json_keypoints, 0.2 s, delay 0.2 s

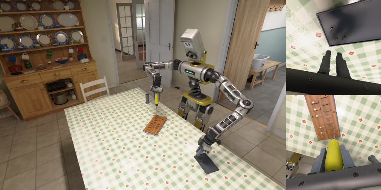R 389 -114 233, 1 0 -100, 52 -86 1, 32. L 441 428 59, 28 -26 -92, 68 73 0, 15. Base. Camera 1137 885 936, -46 -76 -47, -84 54 -5
{"right": {"points": [387.7, -114.3, 353.2, 375.5, -92.0, 233.0, 402.4, -136.7, 233.3]}, "left": {"points": [408.0, 459.9, 170.0, 453.0, 441.0, 59.0, 429.4, 415.7, 59.1]}, "base": [0.0, 0.0, 0.000]}

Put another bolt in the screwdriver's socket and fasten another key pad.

{"right": {"points": [387.7, -114.2, 354.2, 383.8, -105.7, 234.1, 394.1, -122.9, 234.2]}, "left": {"points": [408.1, 462.1, 153.4, 452.4, 444.3, 42.0, 429.4, 418.4, 42.4]}, "base": [-0.1, 0.0, 0.000]}
